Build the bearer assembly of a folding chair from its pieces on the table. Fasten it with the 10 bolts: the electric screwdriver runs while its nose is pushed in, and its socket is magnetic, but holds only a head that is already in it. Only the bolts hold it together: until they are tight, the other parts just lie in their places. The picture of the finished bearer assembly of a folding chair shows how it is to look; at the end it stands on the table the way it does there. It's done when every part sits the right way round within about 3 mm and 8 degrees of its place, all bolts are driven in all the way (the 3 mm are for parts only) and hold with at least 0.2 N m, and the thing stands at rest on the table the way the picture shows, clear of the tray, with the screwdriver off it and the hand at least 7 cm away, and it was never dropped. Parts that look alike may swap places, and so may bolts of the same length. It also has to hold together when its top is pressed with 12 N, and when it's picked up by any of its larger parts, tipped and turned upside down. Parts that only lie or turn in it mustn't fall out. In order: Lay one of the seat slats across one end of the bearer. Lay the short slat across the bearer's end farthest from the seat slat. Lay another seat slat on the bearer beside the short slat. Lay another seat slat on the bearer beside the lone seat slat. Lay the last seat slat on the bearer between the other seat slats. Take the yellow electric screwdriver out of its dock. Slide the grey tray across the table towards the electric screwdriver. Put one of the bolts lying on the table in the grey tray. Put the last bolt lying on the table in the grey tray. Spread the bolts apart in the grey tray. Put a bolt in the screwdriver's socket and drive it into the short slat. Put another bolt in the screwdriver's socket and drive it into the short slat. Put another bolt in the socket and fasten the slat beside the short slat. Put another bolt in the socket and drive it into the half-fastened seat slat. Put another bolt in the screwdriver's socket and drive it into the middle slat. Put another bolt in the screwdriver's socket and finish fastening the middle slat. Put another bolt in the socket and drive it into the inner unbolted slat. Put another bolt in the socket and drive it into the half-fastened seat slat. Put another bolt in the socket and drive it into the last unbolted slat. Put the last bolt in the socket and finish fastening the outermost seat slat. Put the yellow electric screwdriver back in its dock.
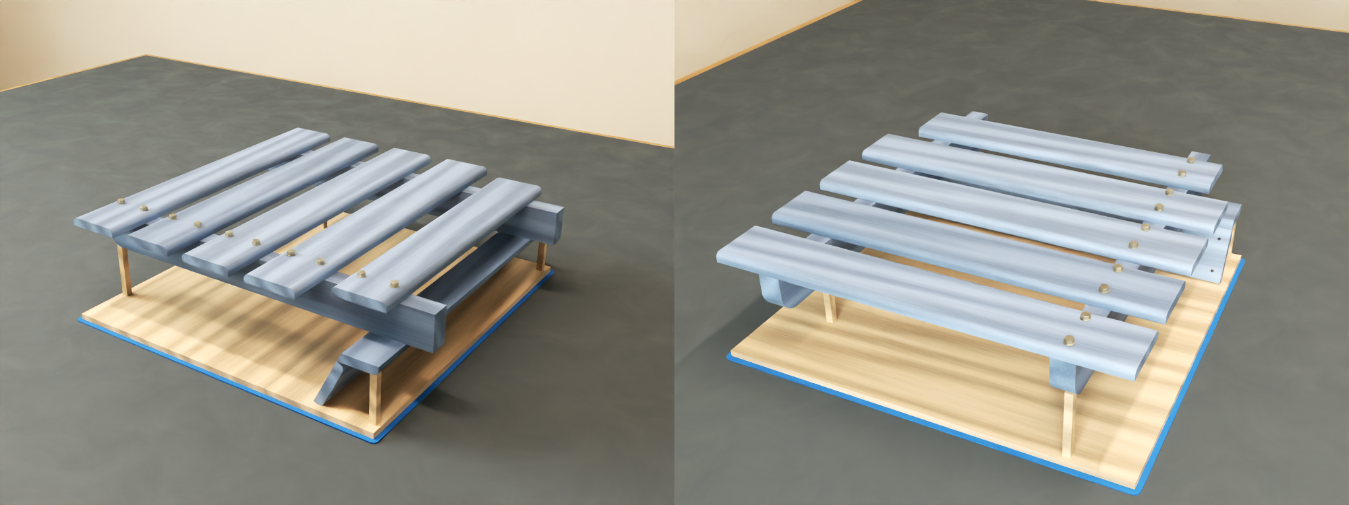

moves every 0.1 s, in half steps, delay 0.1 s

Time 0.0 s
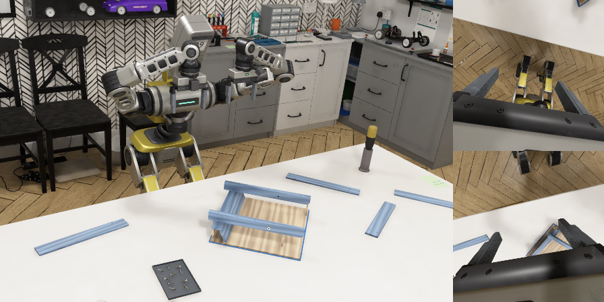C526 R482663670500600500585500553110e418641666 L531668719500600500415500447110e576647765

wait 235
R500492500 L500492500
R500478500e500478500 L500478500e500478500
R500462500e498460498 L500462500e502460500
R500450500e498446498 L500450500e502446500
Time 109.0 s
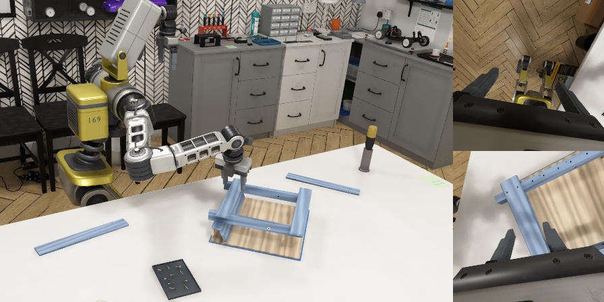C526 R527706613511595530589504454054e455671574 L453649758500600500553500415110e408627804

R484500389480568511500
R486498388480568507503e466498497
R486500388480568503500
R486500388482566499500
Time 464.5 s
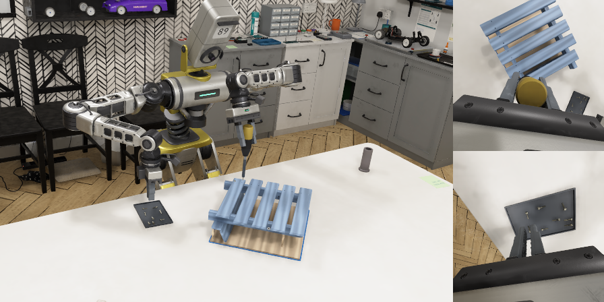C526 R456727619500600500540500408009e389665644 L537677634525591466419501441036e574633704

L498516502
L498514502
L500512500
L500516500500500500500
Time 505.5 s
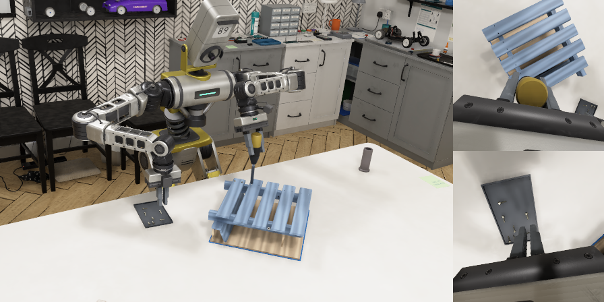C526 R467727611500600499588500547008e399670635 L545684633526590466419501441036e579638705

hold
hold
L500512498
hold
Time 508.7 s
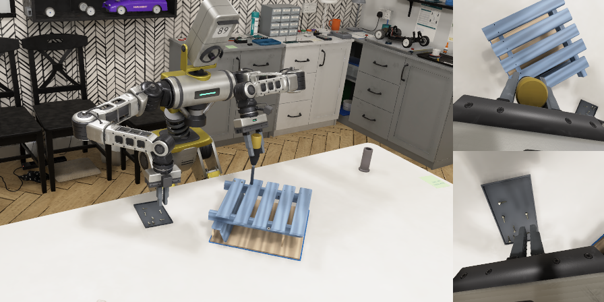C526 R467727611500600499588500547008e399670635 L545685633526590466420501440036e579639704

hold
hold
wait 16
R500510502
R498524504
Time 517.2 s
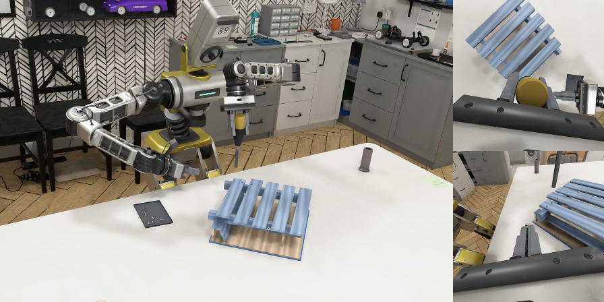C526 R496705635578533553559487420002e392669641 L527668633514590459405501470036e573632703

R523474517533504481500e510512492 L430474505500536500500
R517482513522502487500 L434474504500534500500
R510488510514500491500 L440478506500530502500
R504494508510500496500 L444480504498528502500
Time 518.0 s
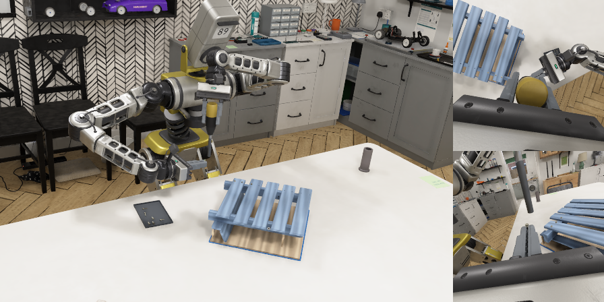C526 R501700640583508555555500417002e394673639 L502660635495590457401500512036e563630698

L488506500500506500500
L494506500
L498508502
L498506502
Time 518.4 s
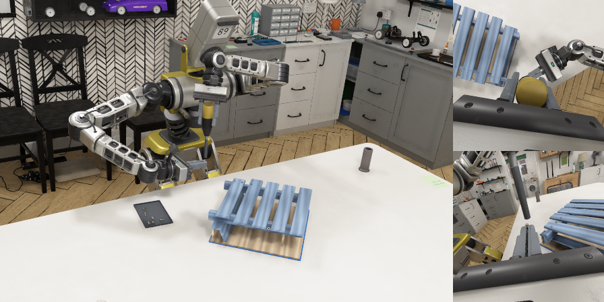C526 R501700640583508555555500417002e394673639 L500662635494590457401501516036e562631697

R500498500 L500504500
hold
hold
R500502500 L500498502
hold
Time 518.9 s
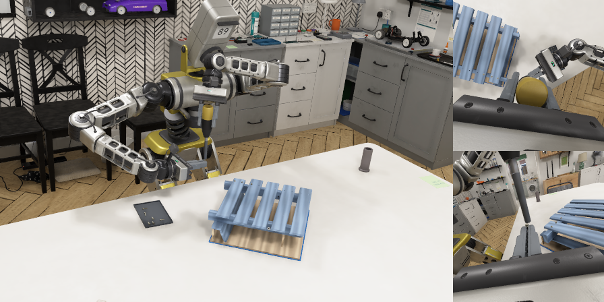C526 R501700640583508555556500417002e394673639 L500663635493590457401500516036e562631697

R500500502
hold
hold
hold
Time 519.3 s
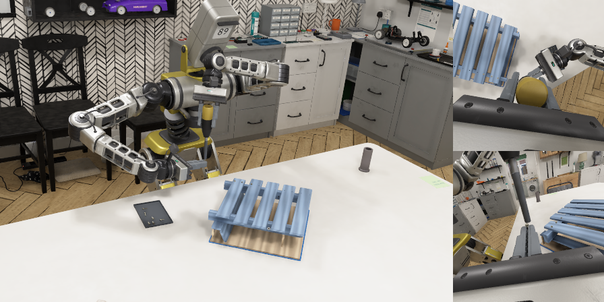C526 R501700640583508555555500417002e394673639 L500663635494590457401501516036e562631697

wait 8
L500500502
L500502506
L498502508
L498502506
L500504502
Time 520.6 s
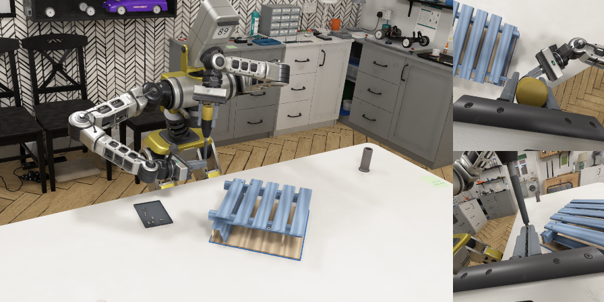C526 R501700640583508555555500417002e394673640 L500664636494590457401501516036e562631697

L502504500
L502504500
L500504500
L500506500
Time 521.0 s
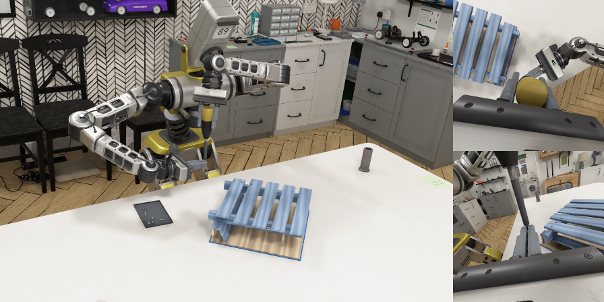C526 R501700640583508555555500417002e394673640 L500665636493590457401500516036e563632697

R500498500 L500508500
L500510502
L500510500
L500510500
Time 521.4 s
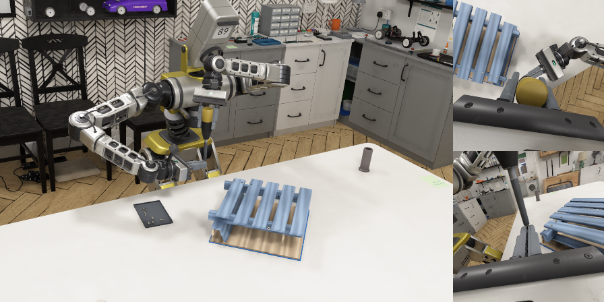C526 R501700640583509555555500417002e394673639 L500666636493590457401500516036e563632697

L500510500
hold
hold
hold
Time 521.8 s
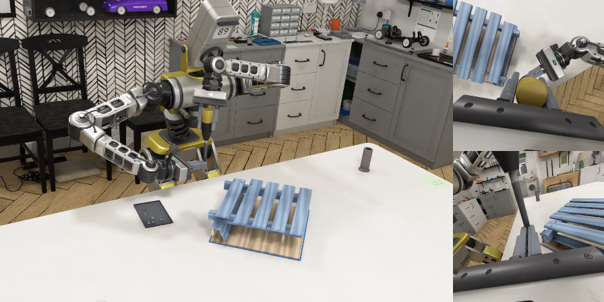C526 R501700640583508555555500417002e394673639 L500666636494590457401500516036e563633697

hold
L500504500
L500500500
L500498502
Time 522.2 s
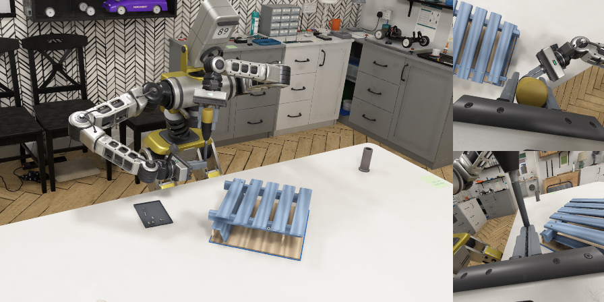C526 R501700640583508555555500417002e394673640 L500666636493590457401500516036e563633697

L498498502
hold
L500500500
hold
hold
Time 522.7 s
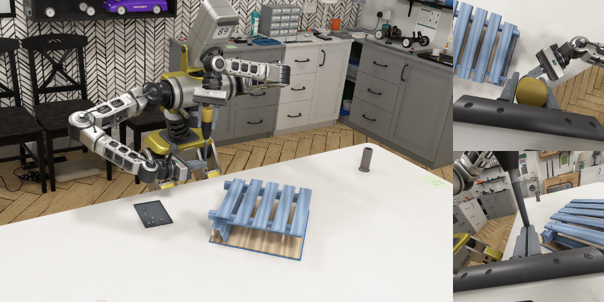C526 R501700640583508555556500417002e394673639 L500665636494590457401501516036e563632697

hold
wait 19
R500500500502500500514
R500500500502500500510
L498498500
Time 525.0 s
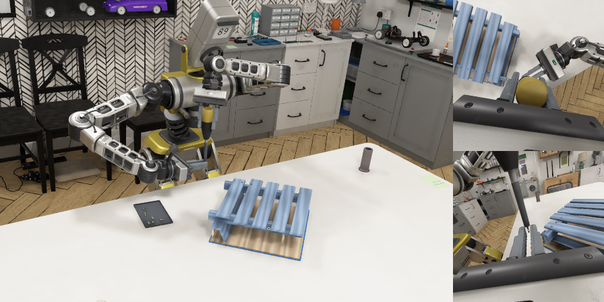C526 R501700640583507555555500417015e394673639 L500666636494590457401501516036e563632697

hold
L500496500
hold
R500500500
hold
R496500496 L502490500
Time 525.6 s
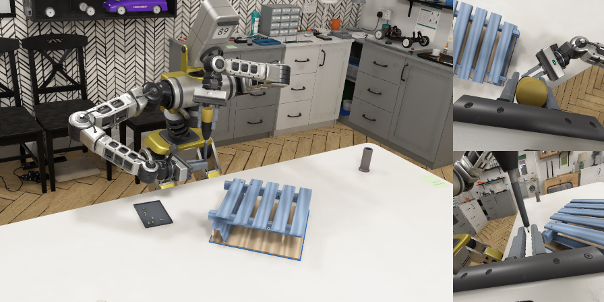C526 R501700640583507555555500417012e394673639 L500666636494590457401501516036e563632697

R484500489 L506478500500498500500
R469502479498500502500 L520472499500490500500
R457504472498500510500 L550480496498478500500
R453512468499502524500 L578496491498466500500
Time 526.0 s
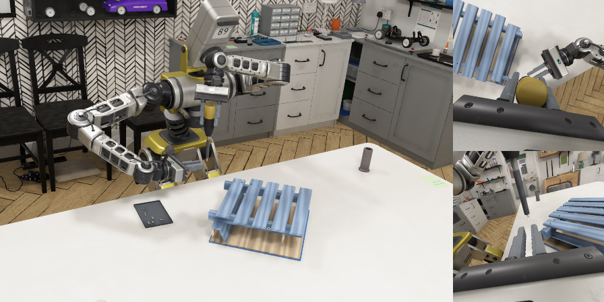C526 R497700636583509555555501417012e393672640 L503662636496590457401500511036e563631698

R451520464498504542500 L596512490500460500500
R451526462498508554500 L600520490502456500500
R455530464496512562500 L602520490500456500500
R459532466497516566503 L600520490500456500500
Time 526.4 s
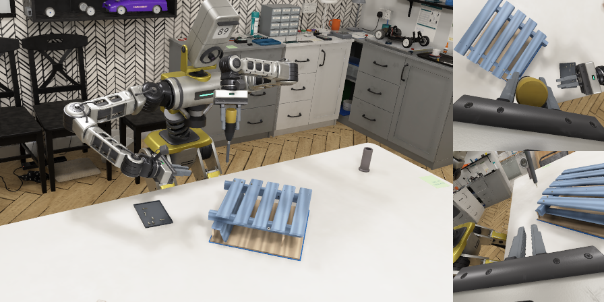C526 R486705629578536551549517414012e389666643 L523665634508590458402500481036e571631702

R459530468501522568500 L598524492500456500500
R457530466503530570495 L592526493500458498500
R457528466505540572500 L582526493500464498500
R457528466505552572500 L566526496500472500500
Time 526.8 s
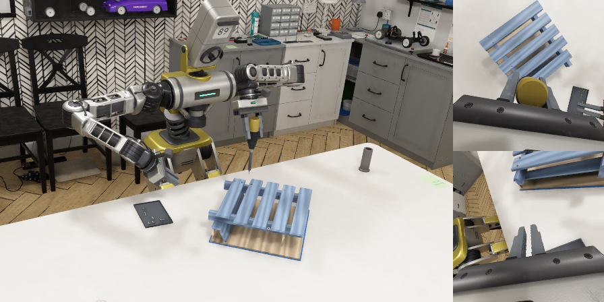C526 R477711622559571539519535408010e388664644 L543670632522590462412501452036e578633706

R455528466505564572500 L544526496500480500500
R455526464503574568500 L522524497500490500500
R453524464498582564500 L508520500500496500500
R455524466494584558500 L502512500
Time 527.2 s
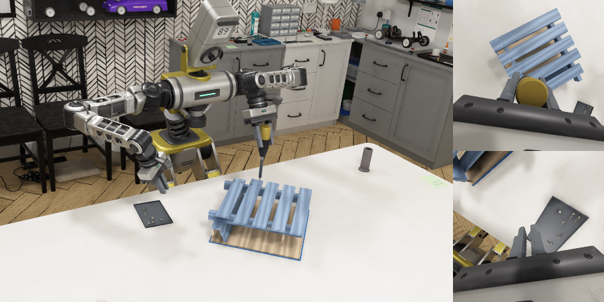C526 R468717614531593520457532416010e390664643 L552676631526590465419501441036e580636707

R461524469490578550500 L500506500
R469526475487566539503 L498504500
R477528483487546527503
R484528491491528514503
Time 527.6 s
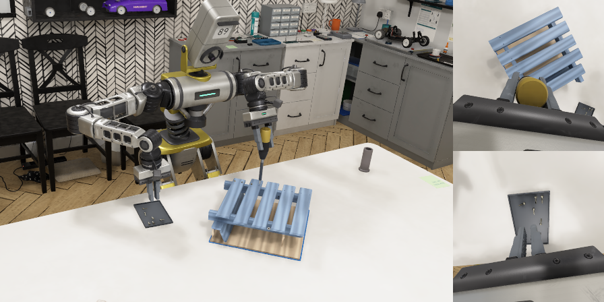C526 R460721609507600505416508446010e393666640 L552678631526590465419500441036e581637707

R492524496496512506496
R498516498
R500510500
R500506500500500500500
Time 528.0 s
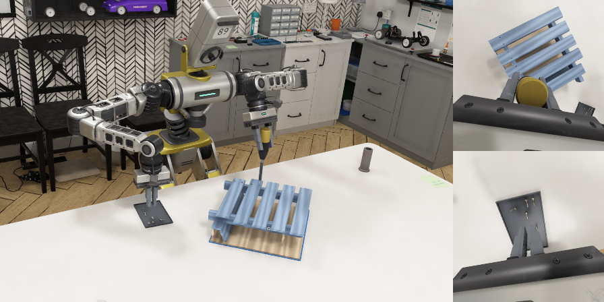C526 R458726607500600501410500457008e394668639 L552678631526590465419501441036e581637707

hold
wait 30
L500500502
L496508504
L496514504
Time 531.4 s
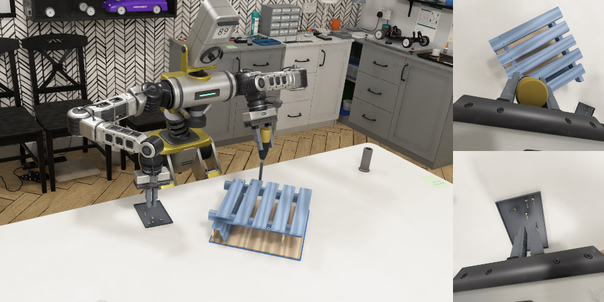C526 R458727607500600501410500457008e394668639 L552678631526590465419501441036e581637707

L498514502
L500512500
L500512500
L498512500
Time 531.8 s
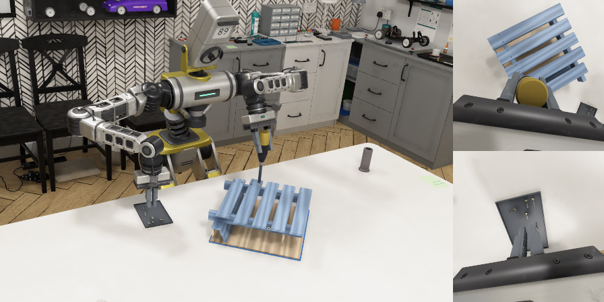C526 R458727607500600501410500457008e394668639 L551681631526590465419501441036e582639707

L498512500
L498514500
L500514500
hold
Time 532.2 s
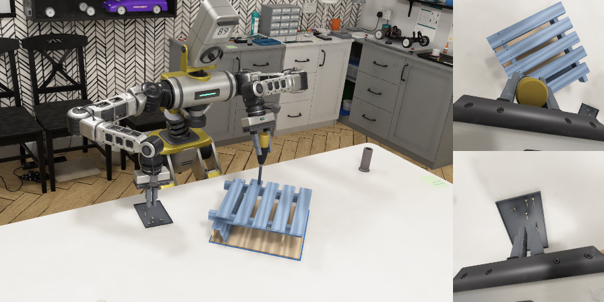C526 R458727607500600501410500457008e394668639 L551683631526590465419501441036e582640707

L500512500
hold
L500512500
L500512500
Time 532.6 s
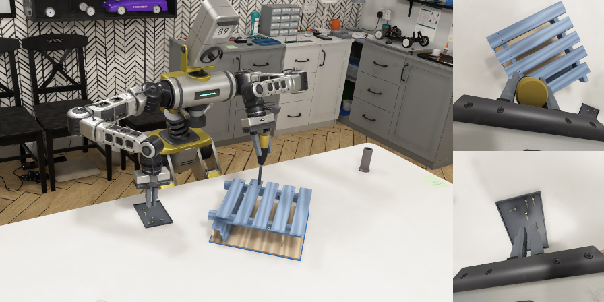C526 R458727607500600501410500457008e394668639 L551683631526590465419501441036e582640707

L500514500
hold
hold
hold
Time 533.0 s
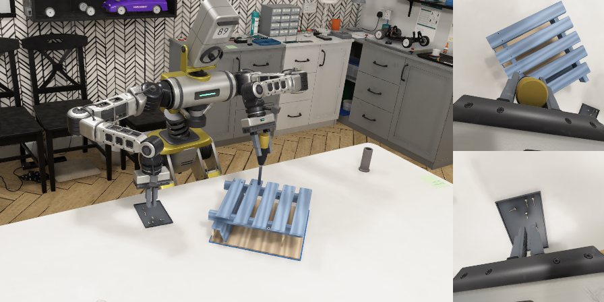C526 R458727607500600501410500457008e394668639 L551684631526590465419501441036e582640707

hold
hold
hold
L500514500
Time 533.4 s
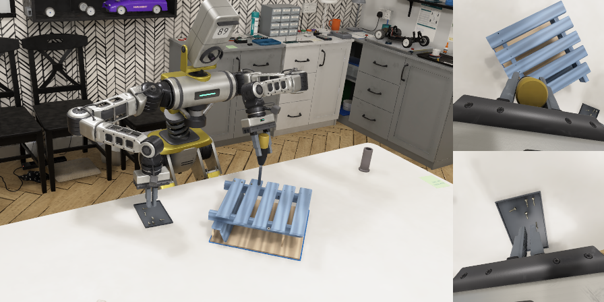C526 R458727607500600501410500457008e394668639 L551684631526590465419501441036e582640707

hold
hold
hold
hold
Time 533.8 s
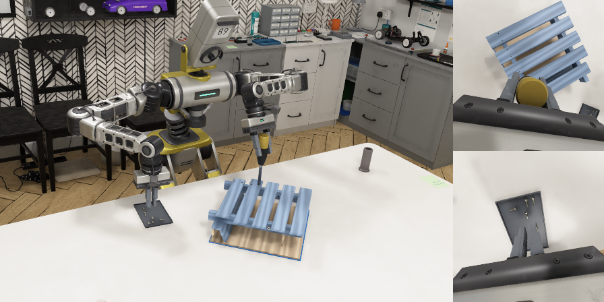C526 R458727607500600501410500457008e394668639 L551684631526590465419501441036e582640707

hold
hold
hold
hold
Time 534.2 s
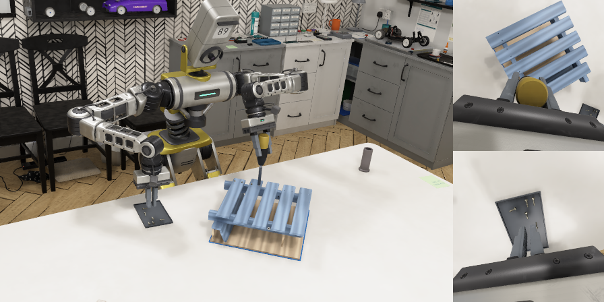C526 R458727607500600501410500457008e394668639 L551684631526590465419501441036e582640707

hold
L500514500
hold
hold
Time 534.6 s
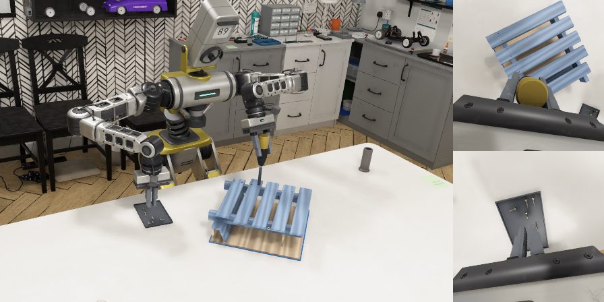C526 R458727607500600501410500457008e394668639 L551684631526590465419501441036e582640707

hold
hold
hold
hold
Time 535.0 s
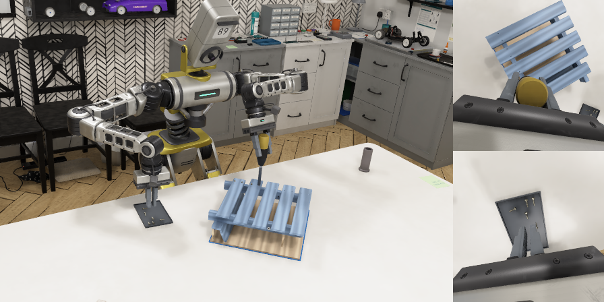C526 R458727607500600501410500457008e394668639 L551684631526590465419501441036e582640707

hold
hold
hold
hold
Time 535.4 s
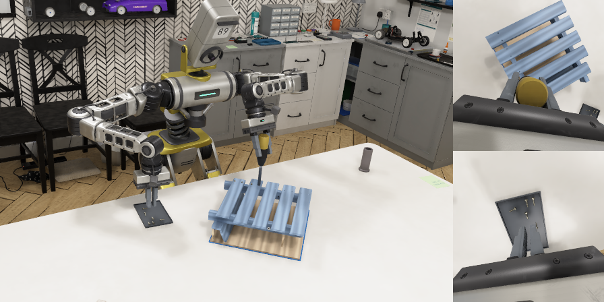C526 R458727607500600501410500457008e394668639 L551684631526590465419501441036e582640707

L500514498
hold
hold
hold
